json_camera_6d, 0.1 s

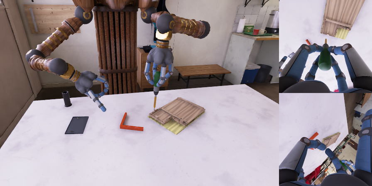R -196 -1 967, 70 45 56, 69 -63 -36, 4, tips 0 -12 163, 143 0 160, 0 12 163, -146 0 157. L 93 -60 874, -8 88 48, 97 -4 23, 30, tips 0 25 178, 26 1 178, 1 -24 178, -23 0 178. Base. Camera 629, 1 -88 -48
{"right": {"position": [-0.196, -0.001, 0.967], "rotation": [-0.194, -0.637, 0.746, 0.692, -0.628, -0.356], "gripper": 0.004, "thumb": [0.000, -0.012, 0.163], "index": [0.143, 0.000, 0.160], "middle": [0.000, 0.012, 0.163], "ring": [-0.146, 0.000, 0.157]}, "left": {"position": [0.093, -0.060, 0.874], "rotation": [-0.219, -0.479, 0.850, 0.973, -0.040, 0.228], "gripper": 0.030, "thumb": [0.000, 0.025, 0.178], "index": [0.026, 0.001, 0.178], "middle": [0.001, -0.024, 0.178], "ring": [-0.023, 0.000, 0.178]}, "base": [0.000, 0.000, 0.000]}

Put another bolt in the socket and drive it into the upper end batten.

{"right": {"position": [-0.213, 0.010, 0.970], "rotation": [-0.388, -0.455, 0.801, 0.709, -0.703, -0.056], "gripper": 0.005, "thumb": [0.000, -0.012, 0.163], "index": [0.147, 0.000, 0.157], "middle": [0.000, 0.012, 0.163], "ring": [-0.146, 0.000, 0.157]}, "left": {"position": [0.114, -0.032, 0.871], "rotation": [-0.220, -0.471, 0.855, 0.975, -0.069, 0.212], "gripper": 0.015, "thumb": [0.004, -0.003, 0.161], "index": [-0.017, 0.003, 0.148], "middle": [0.002, 0.015, 0.151], "ring": [0.005, -0.001, 0.161]}, "base": [0.000, 0.000, 0.000]}
